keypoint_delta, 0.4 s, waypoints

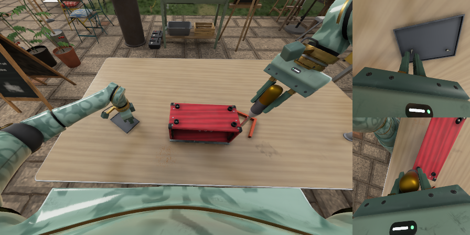R 253 270 222, -30 94 -17, -49 0 87, 34. L -254 562 345, 0 100 0, -49 0 87, 12. Base. Head 0 57. Camera 591, 0 84 54, 100 0 0

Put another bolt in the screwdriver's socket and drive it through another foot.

R500499500495500508505500491 L501509499501500501498499499
